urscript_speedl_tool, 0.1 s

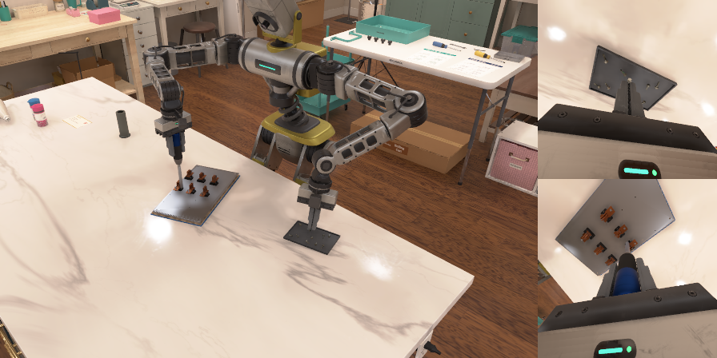R -306 750 1334, 0 100 -1, -71 0 -71, 31. L 131 887 1108, -12 98 -18, 94 6 -33, 2. Base. Camera 1683, 0 54 84, 100 0 0

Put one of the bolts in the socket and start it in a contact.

speedl(in_tool([-0.011, -0.005, 0.004, 0.00, 0.00, 0.00]), a=5) # right
rq_move(255) # right
speedl(in_tool([0.087, -0.178, 0.000, 0.42, 1.04, -0.86]), a=5) # left
rq_move(255) # left
set_base([0.000, 0.000, 0.00])
